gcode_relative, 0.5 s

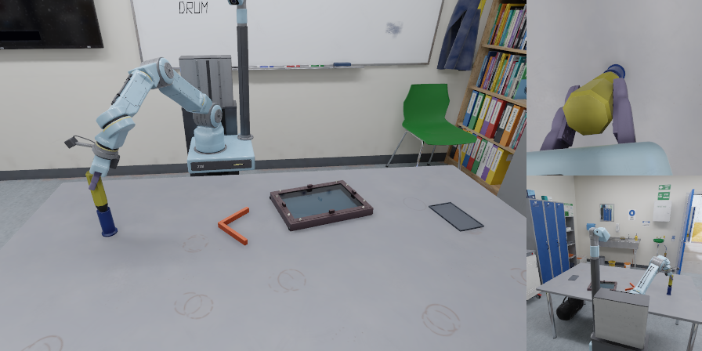R 675 -314 948, 10 -48 -87, -98 -20 0, 34. Base. Camera 1560 95 1414, -87 10 -48, 12 99 0

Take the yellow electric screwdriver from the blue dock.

G91 G1 X0.3 Y-0.2 Z8.0 A0.0 B0.0 C0.0 S24.4
